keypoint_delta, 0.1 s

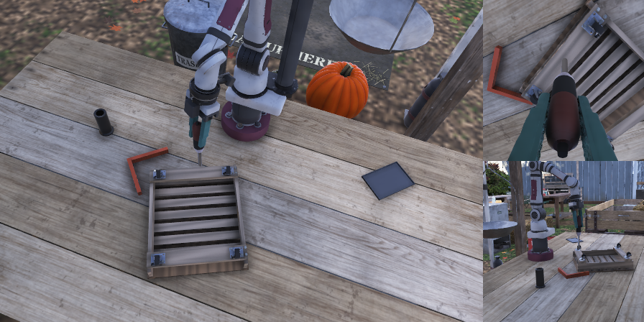R -62 749 571, -12 99 -11, 65 0 -76, 30. Camera 986, 6 83 56, 100 -7 0

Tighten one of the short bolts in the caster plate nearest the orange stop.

R451499490515500475478501522
